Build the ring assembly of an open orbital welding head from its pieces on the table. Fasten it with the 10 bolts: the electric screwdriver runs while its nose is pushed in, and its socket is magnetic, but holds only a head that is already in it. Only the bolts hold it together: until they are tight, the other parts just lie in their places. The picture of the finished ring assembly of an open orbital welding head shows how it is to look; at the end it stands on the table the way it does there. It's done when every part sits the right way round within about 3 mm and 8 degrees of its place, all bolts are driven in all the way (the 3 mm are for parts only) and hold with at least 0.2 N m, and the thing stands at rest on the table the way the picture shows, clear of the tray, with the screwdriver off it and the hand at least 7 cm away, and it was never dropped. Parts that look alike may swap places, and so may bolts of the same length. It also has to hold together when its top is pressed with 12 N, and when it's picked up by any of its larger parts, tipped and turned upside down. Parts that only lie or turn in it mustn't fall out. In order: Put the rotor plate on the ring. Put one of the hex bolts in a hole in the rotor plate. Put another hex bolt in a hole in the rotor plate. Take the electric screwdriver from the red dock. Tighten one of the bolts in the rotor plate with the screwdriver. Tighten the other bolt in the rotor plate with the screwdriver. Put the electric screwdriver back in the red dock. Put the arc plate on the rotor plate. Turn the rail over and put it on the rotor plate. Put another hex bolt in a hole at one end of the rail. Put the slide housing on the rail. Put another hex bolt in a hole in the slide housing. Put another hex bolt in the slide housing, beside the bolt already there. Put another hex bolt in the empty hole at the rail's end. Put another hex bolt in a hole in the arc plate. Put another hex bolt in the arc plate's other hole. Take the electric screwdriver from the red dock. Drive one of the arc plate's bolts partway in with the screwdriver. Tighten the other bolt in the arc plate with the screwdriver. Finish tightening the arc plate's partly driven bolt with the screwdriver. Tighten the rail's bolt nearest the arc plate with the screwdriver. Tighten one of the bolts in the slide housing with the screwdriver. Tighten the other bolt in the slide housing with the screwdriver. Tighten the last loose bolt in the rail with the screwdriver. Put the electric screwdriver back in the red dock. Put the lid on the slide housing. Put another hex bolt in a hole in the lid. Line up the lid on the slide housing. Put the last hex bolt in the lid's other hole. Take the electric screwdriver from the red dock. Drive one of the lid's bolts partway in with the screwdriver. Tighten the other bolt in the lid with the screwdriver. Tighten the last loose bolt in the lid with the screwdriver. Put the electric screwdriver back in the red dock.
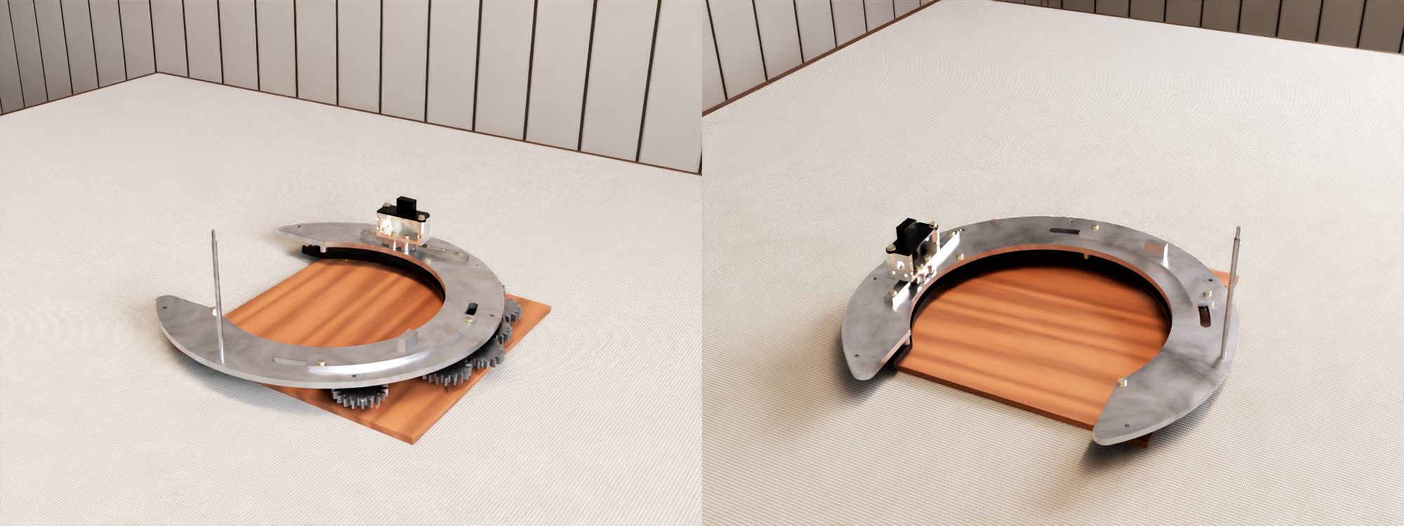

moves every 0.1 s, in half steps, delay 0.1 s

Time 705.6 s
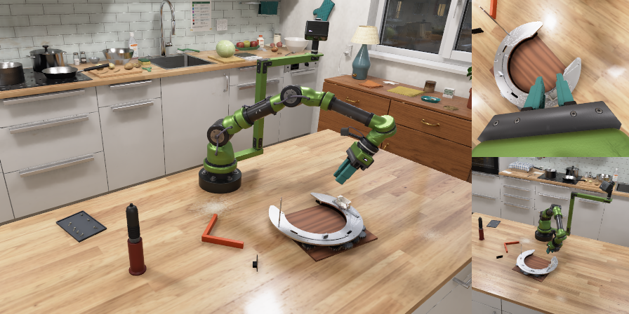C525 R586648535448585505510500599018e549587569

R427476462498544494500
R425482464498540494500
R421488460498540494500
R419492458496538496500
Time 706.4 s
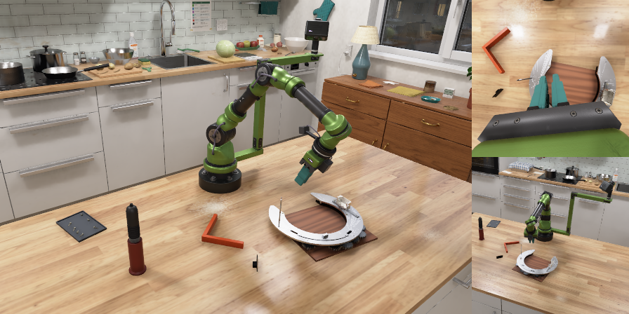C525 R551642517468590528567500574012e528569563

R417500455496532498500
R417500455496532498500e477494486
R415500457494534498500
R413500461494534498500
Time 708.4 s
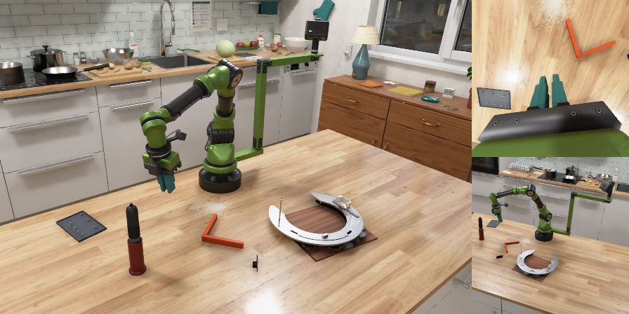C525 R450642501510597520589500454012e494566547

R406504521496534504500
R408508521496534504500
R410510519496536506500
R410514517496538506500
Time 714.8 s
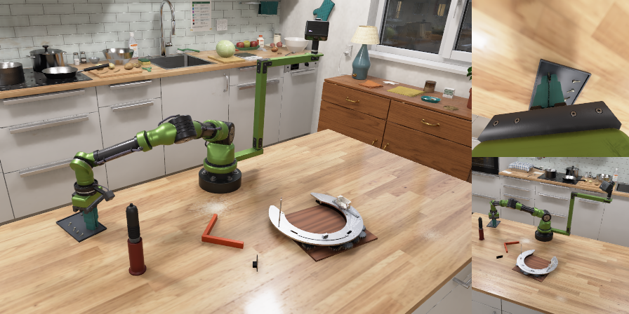C525 R389684508500600500476500403006e461602522

R504482500500498500500
R514466499500486500500
R530456498500472500500
R544460495500462500500
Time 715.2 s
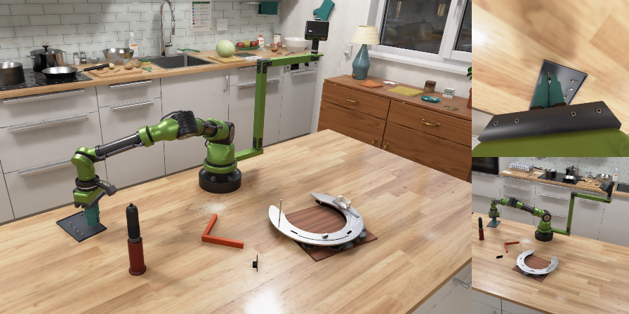C525 R391678508500600500483500401006e463599523

R554468496502454500500
R560476497502450500500
R563484495500450500500e547462514
R559490495500450500500
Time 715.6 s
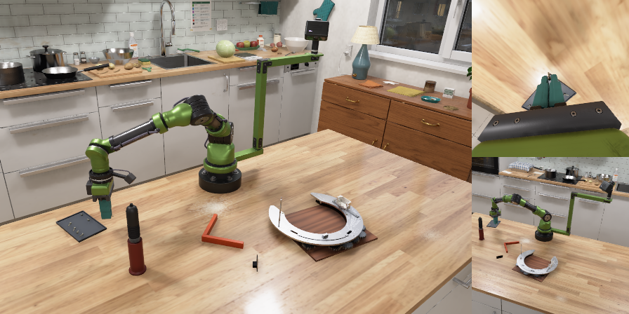C525 R403672507500600500519500402006e472588526

R557494494502450500500
R557498494502450500500
R559500495500450498500
R559500493500450498500
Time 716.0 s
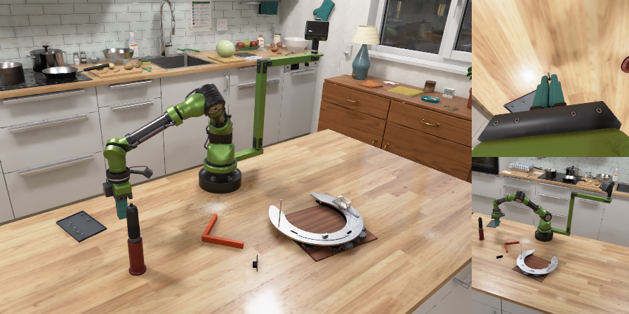C525 R416671506499600500555501416006e481581530

R559498491500450500500
R559500489500450500500
R561502489500450500500
R559504489500450500500
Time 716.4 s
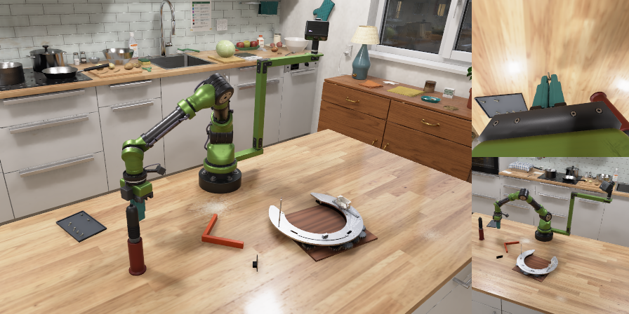C525 R429671503500600500583500444006e487574535

R559506491500450500500e525486516
R557510492502452498500
R555516494500454500500
R550522500500458500500
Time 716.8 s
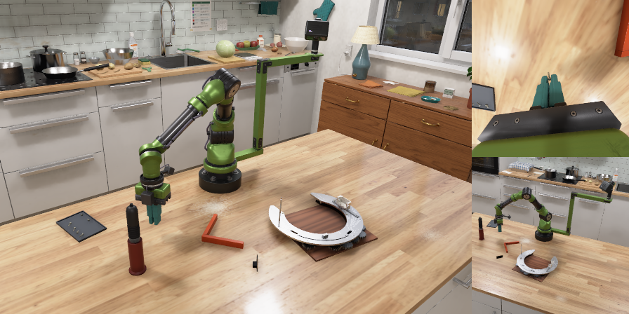C525 R442673501500600501598500478006e492571539

R542524505500464500500
R534526507498468500500
R528526506498474500500
R520526506500482500500
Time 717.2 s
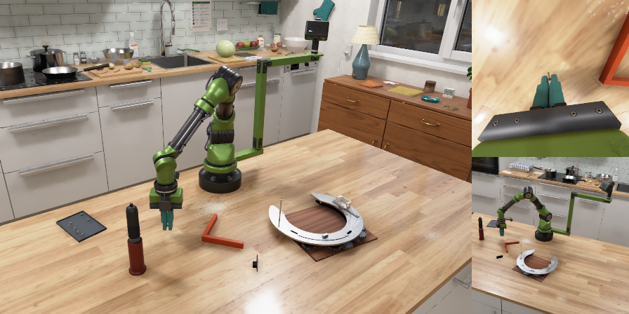C525 R451678502500600500600500506006e494569541

R512528503500488500500
R506524502
R502516500
R500508498
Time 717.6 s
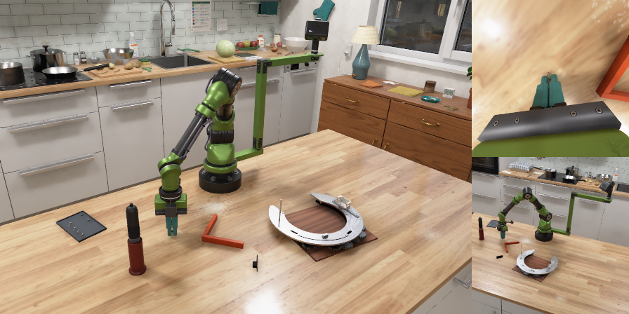C525 R454684503500600500599500513006e493571540

hold
R500500500
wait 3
R500500500500500500514
R500500500500500500507
hold
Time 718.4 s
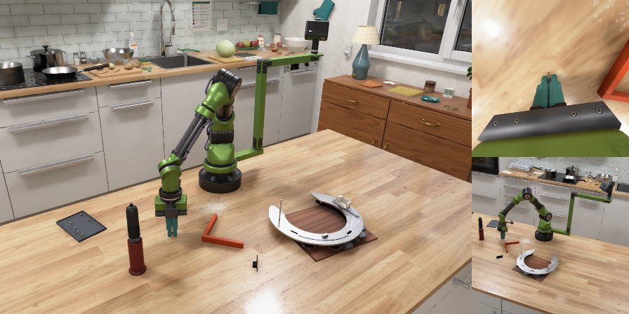C525 R454684503500600500599500513006e493571539

hold
hold
hold
hold
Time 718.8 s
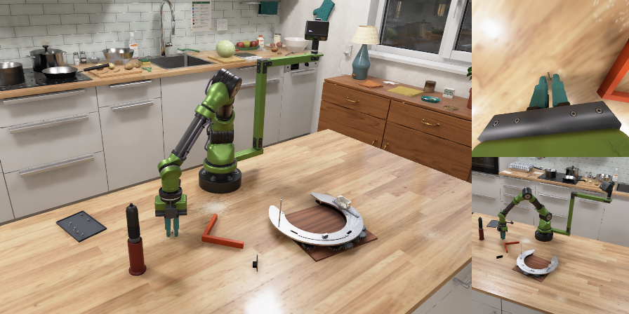C525 R454684503500600500599500513013e493571539

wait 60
R500498500
R500486500
R500474498500504500500
R502470498496518500500
R502472500490534499503
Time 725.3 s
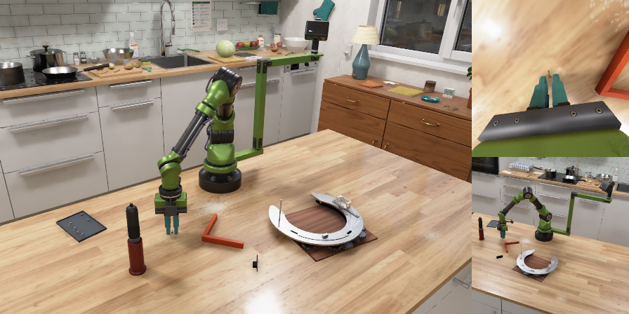C525 R454681502500600500599500512013e494570541

R500482502486544501500
R500492502486550501500
R500498500486552503497
R498498500486552505500e529498510
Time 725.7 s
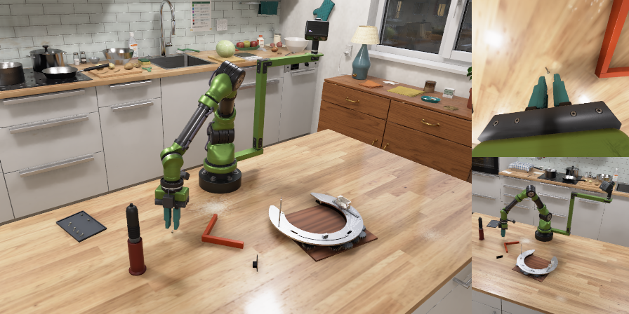C525 R454677503498600491598501480016e496566546

R498498500485550507500
R500498500487550507506
R500498502487552509500
R500500502489552509500
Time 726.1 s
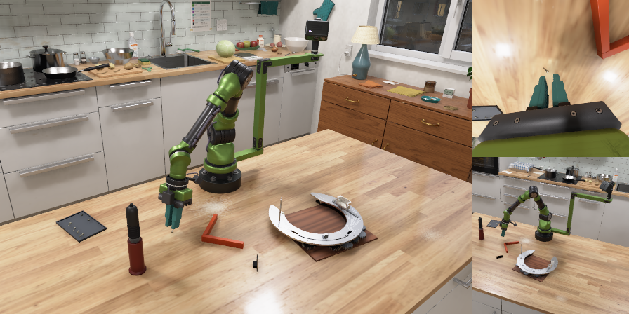C525 R454677503487598483583501444012e503566548

R500502500489550511500
R500500500491550513500
R500498500493552513500
R500498500493552513500
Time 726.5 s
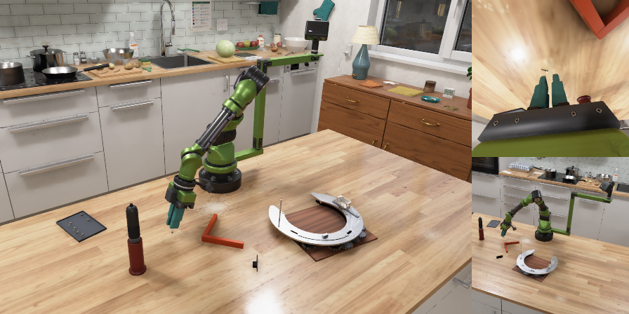C525 R453677503471594483555501416012e517572547

R500498500493552513500
R500500500495552516500
R500500500497552516500e573602486
R500498500499552516500
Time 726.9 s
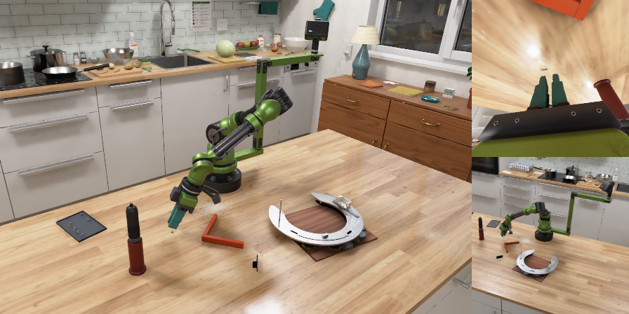C525 R453676503456589493517501402012e536588544

R500498500501550516500
R500500500503550514500
R498500500503552514500
R498500502505552514500
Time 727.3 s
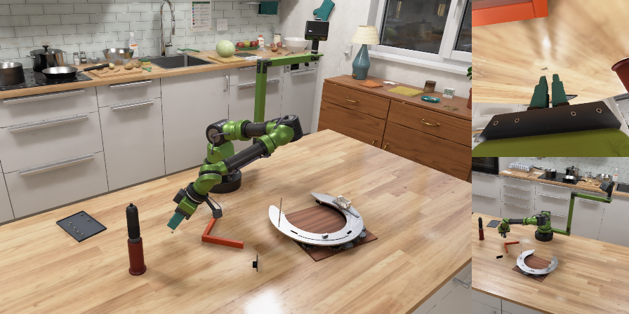C525 R454675503446583513478501402012e545609540

R500500502507552515500
R500500500507552513500
R500498500509552511500
R500498502511550511500
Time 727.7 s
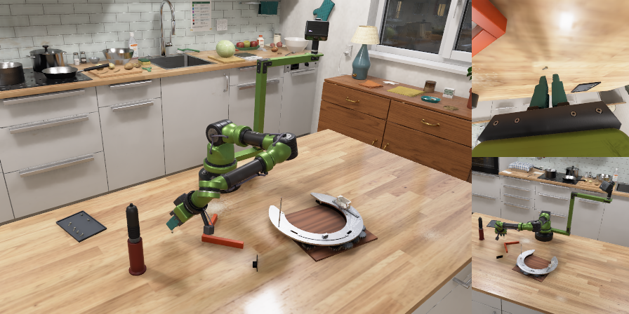C525 R453675503447576538441500419012e540620532

R500500502511550511500
R500500500511552509500
R500500500511550507500
R500500502512548505500
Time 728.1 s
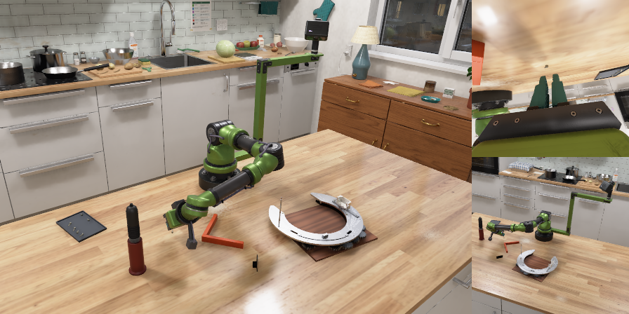C525 R453675503461568563415500448012e528624523

R500500502512542503500
R500502502510536501500
R502508504508530501500
R502510506506522500500
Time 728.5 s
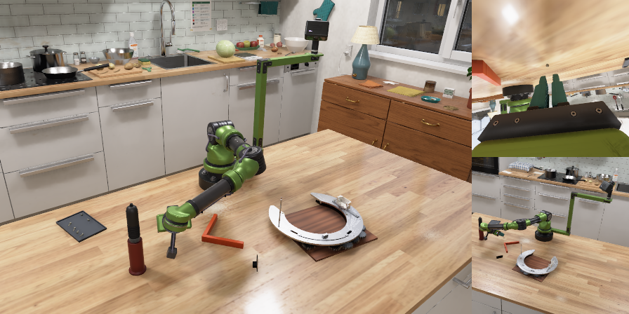C525 R453675503483560578402500478012e513624516

R499514508502512500500
R497514508500506500500
R498508506
hold
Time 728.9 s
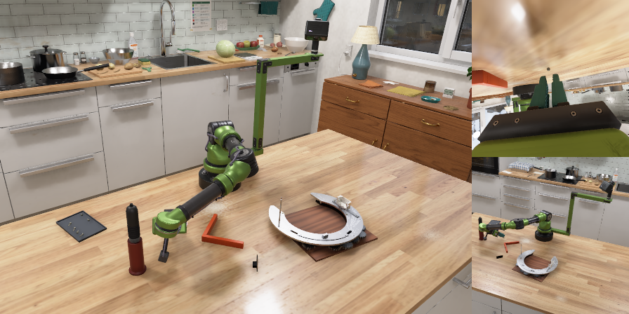C525 R453678505491558581401500489012e508626514

hold
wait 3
Re496490500
Re488470499
Re480456498
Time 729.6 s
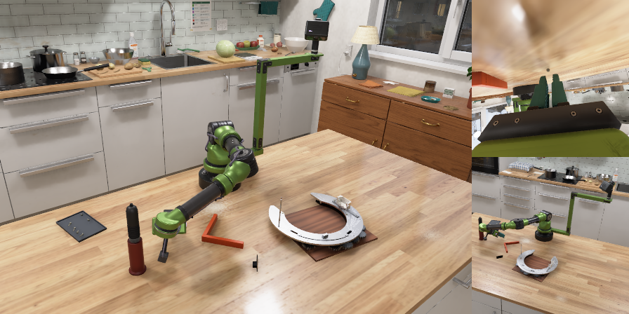C525 R453678505491558581401500489012e508625514

Re474454500
Re472456502
Re468458502
Re464460503
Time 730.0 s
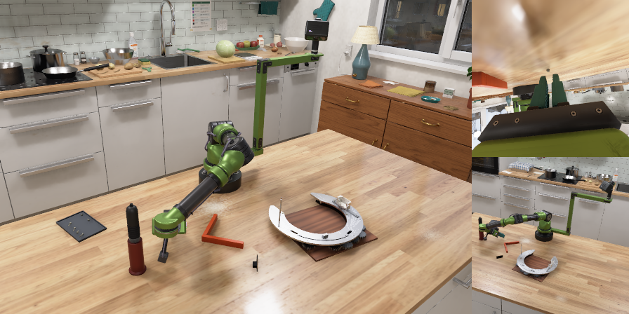C525 R453678505492558581401500490012e503615514

Re462462503
Re460466505
Re458470505
Re463478505
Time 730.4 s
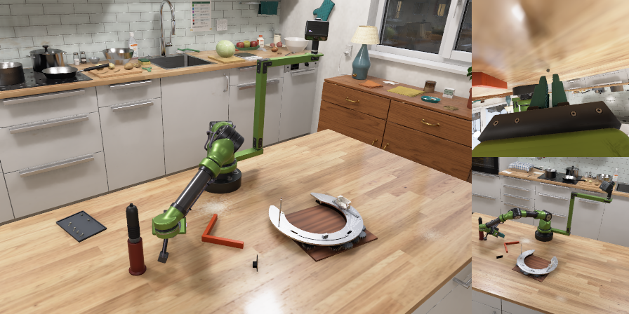C525 R453678505491558581401500489012e495607515

hold
hold
hold
hold
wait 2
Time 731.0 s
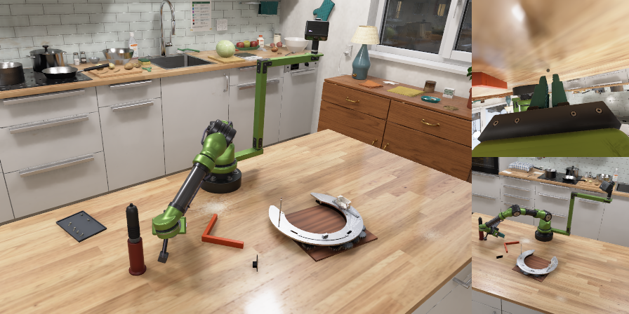C525 R453678505492558581401500489012e490604516

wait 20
R502504502500502500500
R504510504500504500500
R502514506500504500500
R502514506500506500500
R502510504
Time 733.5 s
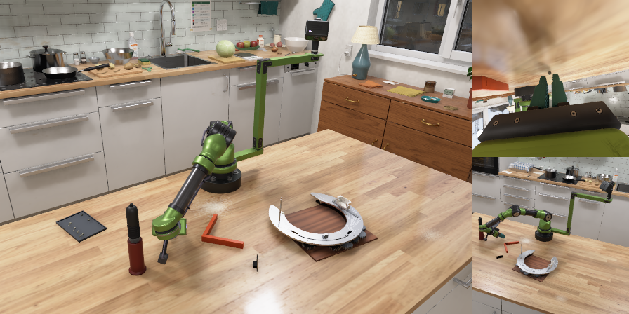C525 R454680506493558581400500492012e490605516

R500506502500502500500
R498504502
hold
R500502502500500500488
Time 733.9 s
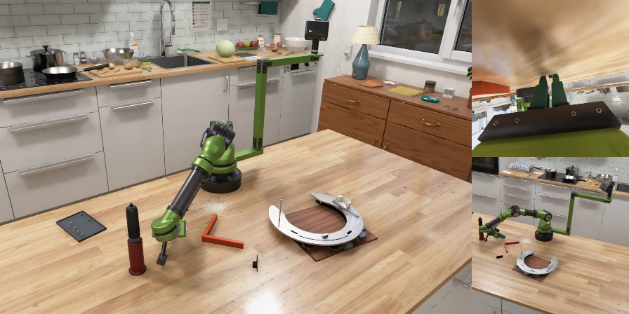C525 R454682506495558581400500494012e490606515

hold
hold
hold
hold
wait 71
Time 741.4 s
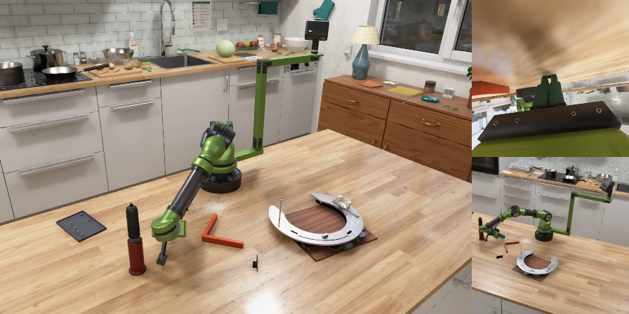C525 R454682506495558581400500494006e490605515

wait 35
R500494496
R501482490
R503458486498498500500
R507438487492494499500
R515424493488488499500
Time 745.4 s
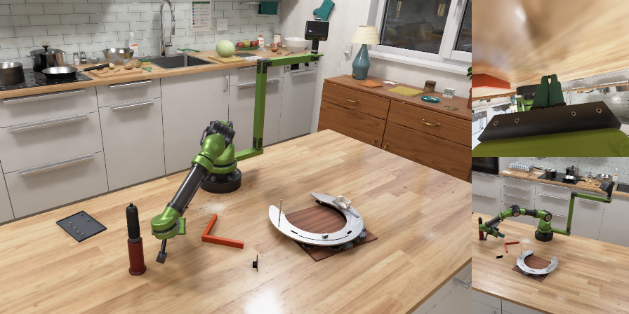C525 R454677505495559581400500493006e490603516

R520414500484484499500
R528410504482482497500e526408558
R536414505480482494500
R548424502480480494500
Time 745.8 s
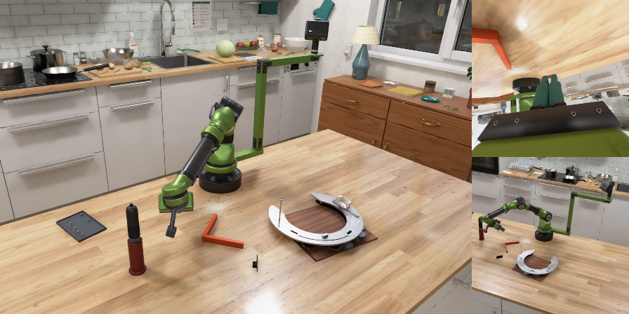C525 R458659504487569572402500482006e496586526

R560434499479478492500
R573448496479478490500
R581462492481480490500
R589476489483482491500
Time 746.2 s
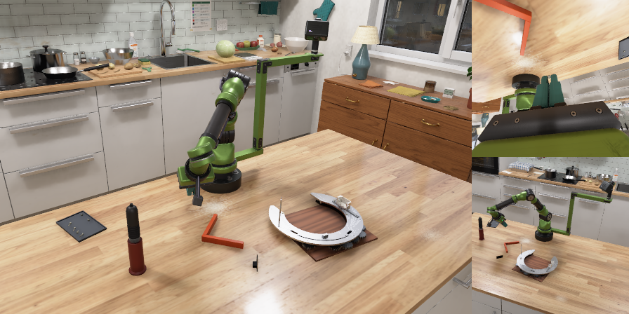C525 R471644504481580556406501466006e501570541

R593484487483482489500
R595492487483482489500
R593498489483482489500
R593502491485482489500
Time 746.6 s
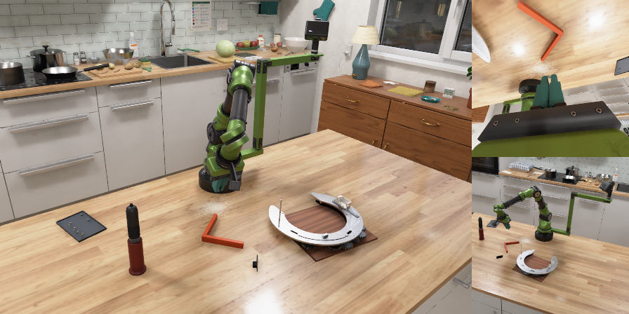C525 R492640501480589542412502452006e506565551

R595502495485482487500
R594500503485482487500
R594500509487484487500
R595500515487484487500
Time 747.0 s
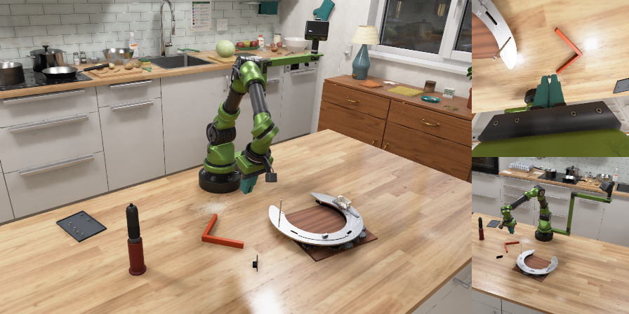C525 R513640500483595528420504440006e509563557

R593502521487482485500
R590500527489482485500
R588498533489484485500
R585498539489484485500
